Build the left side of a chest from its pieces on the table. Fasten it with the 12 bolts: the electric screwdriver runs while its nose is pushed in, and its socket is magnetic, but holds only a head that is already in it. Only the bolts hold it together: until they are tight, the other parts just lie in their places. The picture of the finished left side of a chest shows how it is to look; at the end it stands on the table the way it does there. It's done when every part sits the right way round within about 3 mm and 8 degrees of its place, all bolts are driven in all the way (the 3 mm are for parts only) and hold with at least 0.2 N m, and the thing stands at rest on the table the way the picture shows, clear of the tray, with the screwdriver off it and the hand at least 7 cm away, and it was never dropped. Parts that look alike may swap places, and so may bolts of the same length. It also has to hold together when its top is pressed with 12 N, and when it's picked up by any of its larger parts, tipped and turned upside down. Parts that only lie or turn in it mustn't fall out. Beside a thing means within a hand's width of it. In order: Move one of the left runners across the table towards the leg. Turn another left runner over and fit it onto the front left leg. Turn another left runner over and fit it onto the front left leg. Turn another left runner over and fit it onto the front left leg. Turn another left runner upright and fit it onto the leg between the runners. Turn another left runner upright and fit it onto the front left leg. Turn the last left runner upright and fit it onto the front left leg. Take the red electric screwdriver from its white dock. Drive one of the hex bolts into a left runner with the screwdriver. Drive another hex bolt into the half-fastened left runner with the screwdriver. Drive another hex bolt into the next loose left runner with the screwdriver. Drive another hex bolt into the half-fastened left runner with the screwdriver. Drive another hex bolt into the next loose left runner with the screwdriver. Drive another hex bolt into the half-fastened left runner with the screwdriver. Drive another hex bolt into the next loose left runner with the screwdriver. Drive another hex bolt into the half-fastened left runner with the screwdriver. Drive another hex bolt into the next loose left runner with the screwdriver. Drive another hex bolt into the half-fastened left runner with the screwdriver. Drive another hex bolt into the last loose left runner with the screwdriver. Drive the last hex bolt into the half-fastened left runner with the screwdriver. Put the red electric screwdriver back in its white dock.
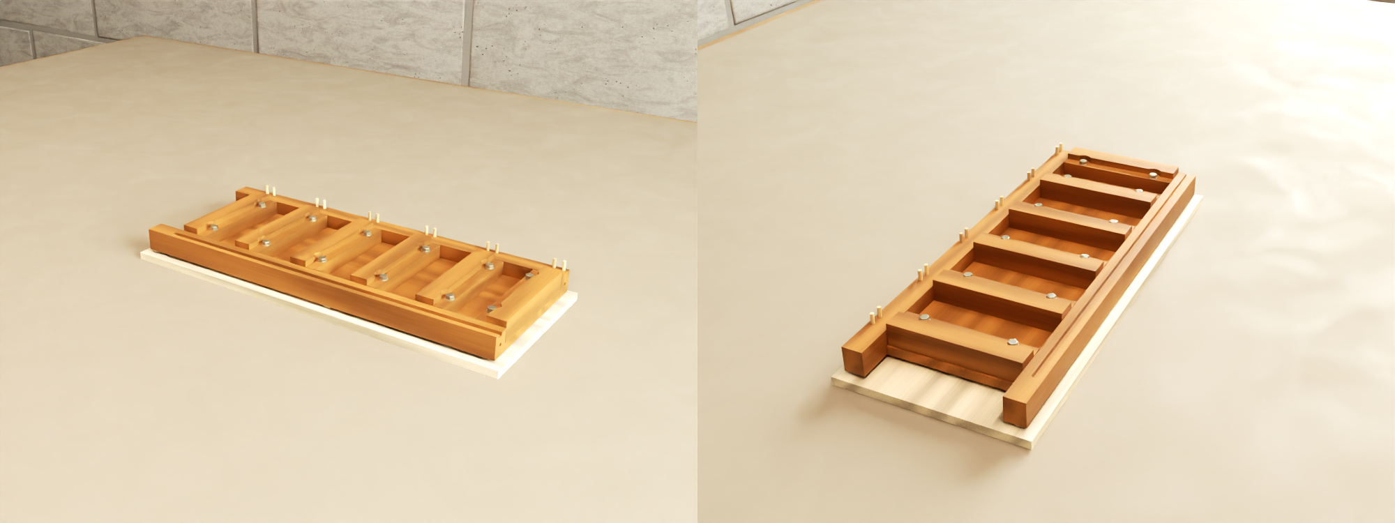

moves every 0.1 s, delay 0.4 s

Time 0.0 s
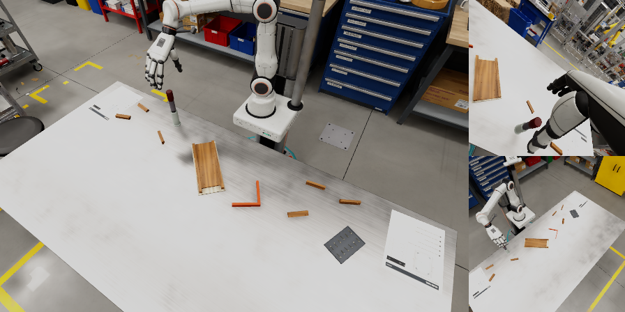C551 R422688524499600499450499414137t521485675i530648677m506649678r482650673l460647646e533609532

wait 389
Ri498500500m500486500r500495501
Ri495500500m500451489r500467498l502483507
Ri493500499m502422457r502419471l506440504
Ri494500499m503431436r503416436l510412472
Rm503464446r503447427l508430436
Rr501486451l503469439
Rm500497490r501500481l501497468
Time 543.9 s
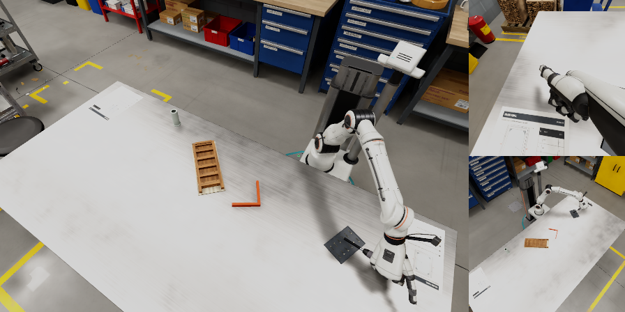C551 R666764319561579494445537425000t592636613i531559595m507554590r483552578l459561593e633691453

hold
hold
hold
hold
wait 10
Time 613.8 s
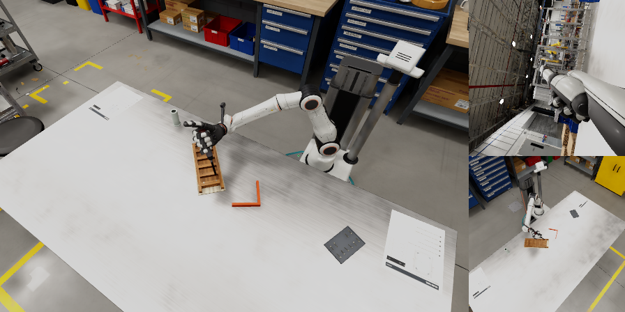C551 R476696429520448417404505473000t592635613i531555591m508551582r483551573l460558590e588692492

R541499469510496505500
R542500469510496505500
R543500469510496505500
R542501469510495505500
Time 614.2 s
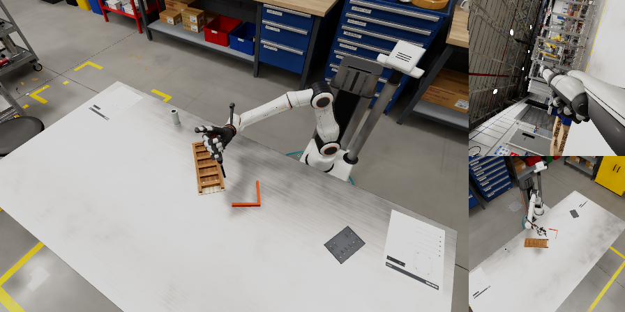C551 R491695417526460412405504470000t592635613i531555591m508551582r483551573l460558590e599687490

R541502470510495505500
R542502469511496505500
R544501469511496505500
R543502470510496505500
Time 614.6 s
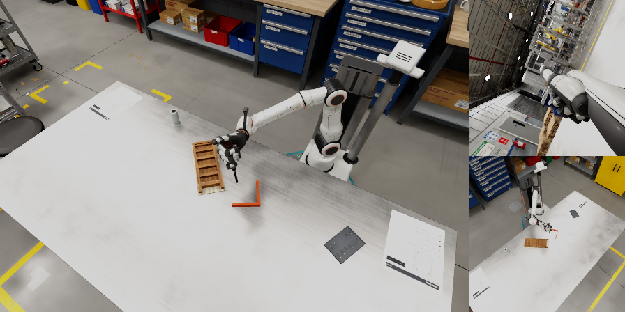C551 R509696402533473409406502465000t592635613i531555591m508551582r483551573l460558590e612683490

R543504471510496505500
R542506472510496505500
R542507472511496505500
R541507473511496505500
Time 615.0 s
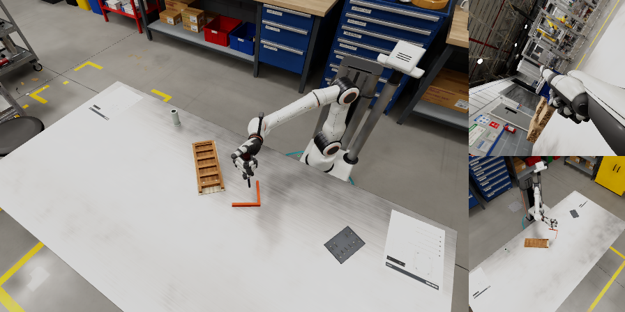C551 R528699388540489409409502459000t592635613i531555591m508551582r483551573l460558590e624682491

R541506474510496506500
R542506475510496506500
R543507475511496505500
R543509474511496505500
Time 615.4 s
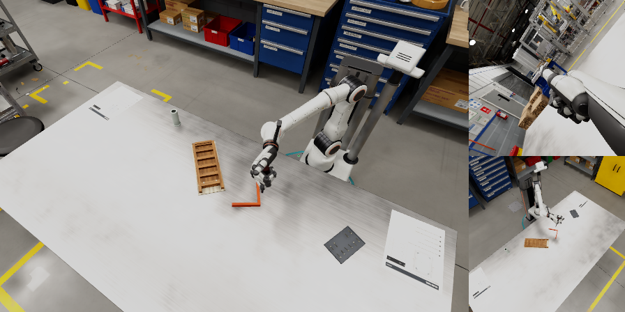C551 R547703375546504411411503454000t592635613i531555591m508551582r483551573l460558590e633681494

R543510473510496506500
R543511474510496506500
R543512475510497505500
R543513476510497505500
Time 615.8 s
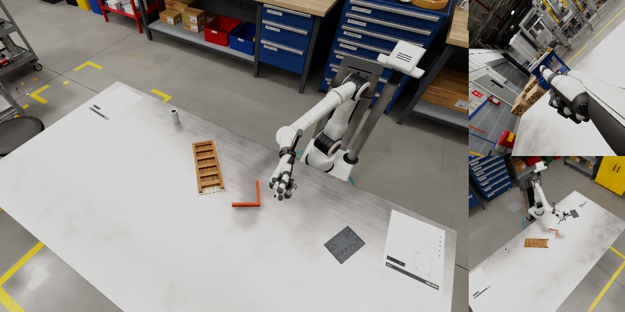C551 R566707363550519416414504449000t592635613i531555591m508551582r483551573l460558590e638682499

R544513477511496506500
R543514477511496506500
R541514478510496505500
R542515478510496505500
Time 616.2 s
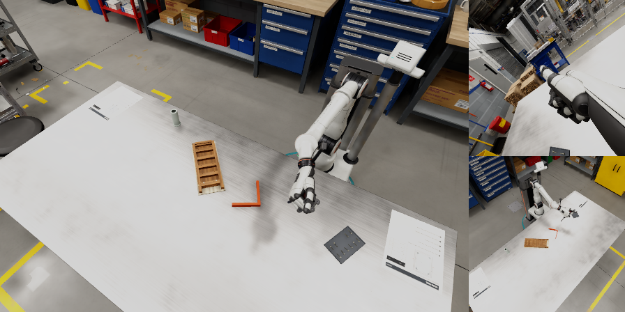C551 R585714352553533422416505445000t592635613i531555591m508551582r483551573l460558590e638682503

R543514478510496505500
R543514478510496506500
R543516479511496506500
R543517481511496505500
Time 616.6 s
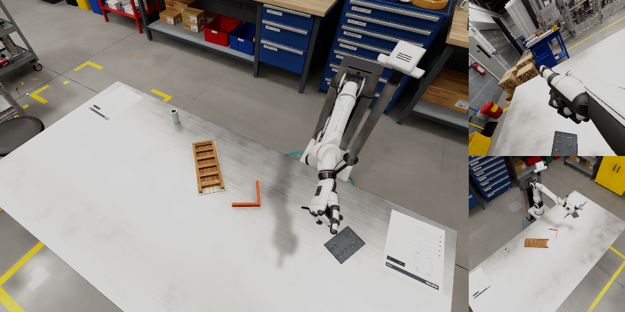C551 R605722341555548432420509441000t592635613i531555591m508551581r483551573l460558590e635682502

R544518483510496505500i501503495
R544520483510496505500
R545521482511495505500
R545521482511495506500
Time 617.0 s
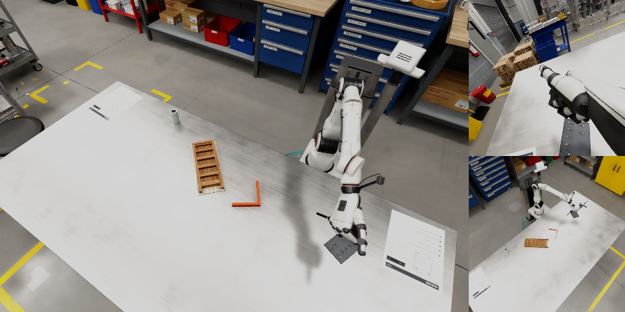C551 R624730332555561443423512438000t592635613i531555591m508551581r483551573l460558590e631681494

R544521484510496506500
R542522486509496505500i500503495
R540523488509495504500
R532522492508496504500
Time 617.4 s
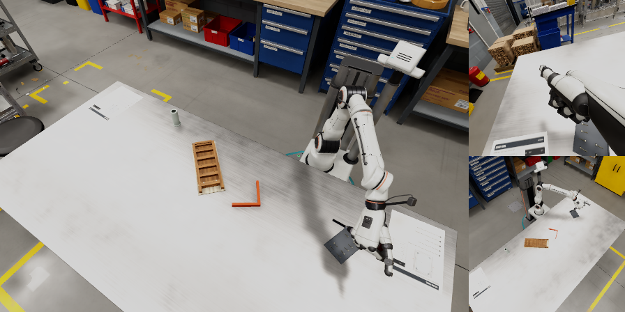C551 R644740324554573457426517435000t592635613i532555591m508551581r483551573l460558590e630682481

R524520494506497503500
R517519496504498502500
R513520498503499502500
R509519500502499502500
